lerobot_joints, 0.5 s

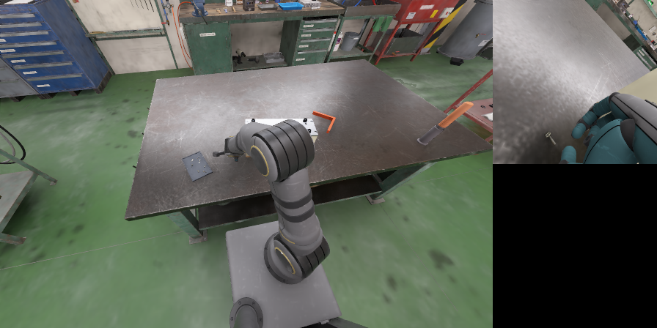R joints -24 23 -7 117 -63 21 94, 506 88 776, 0 0 -100, 94 -33 0, 5, tips 15 27 90, 15 52 92, 6 37 62. Torso joints 428. Base. Camera 12 144 1391, 58 -12 -80, -20 -98 0
{"j1.pos": -23.9, "j2.pos": 22.7, "j3.pos": -6.6, "j4.pos": 116.8, "j5.pos": -63.1, "j6.pos": 21.2, "j7.pos": 93.9, "grip.pos": 7, "thumb_x.pos": 14.5, "thumb_y.pos": 26.7, "thumb_z.pos": 90.3, "index_x.pos": 15.2, "index_y.pos": 52.4, "index_z.pos": 91.6, "middle_x.pos": 5.7, "middle_y.pos": 36.8, "middle_z.pos": 62.3, "t1.pos": 428.3, "forward.pos": 0.0, "left.pos": 0.0, "turn_left.pos": 0.0}

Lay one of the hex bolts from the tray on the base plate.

{"j1.pos": -25.9, "j2.pos": 25.8, "j3.pos": -7.4, "j4.pos": 115.1, "j5.pos": -65.0, "j6.pos": 21.1, "j7.pos": 97.5, "grip.pos": 7, "thumb_x.pos": 14.6, "thumb_y.pos": 26.0, "thumb_z.pos": 90.4, "index_x.pos": 15.2, "index_y.pos": 52.4, "index_z.pos": 91.6, "middle_x.pos": 5.6, "middle_y.pos": 37.1, "middle_z.pos": 61.7, "t1.pos": 428.4, "forward.pos": 0.0, "left.pos": 0.0, "turn_left.pos": 0.0}
